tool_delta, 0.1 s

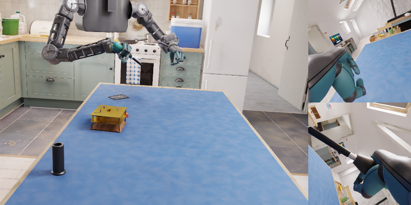R -131 257 1641, 15 55 -82, 71 -64 -30, 0, tips 15 33 123, 19 39 121, 6 42 78, -9 37 75. L 142 306 1842, -2 91 -41, -43 37 83, 4, tips 17 -33 106, 18 -61 108, 6 -43 74, -10 -40 66. Base. Camera 567, 2 28 96, 100 -6 0

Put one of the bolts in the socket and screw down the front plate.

R499501500501500500500t515537482i507473480m500501494r500503491 L501500500500500500501t500501500i500500500m500500500r500500500 B469522469
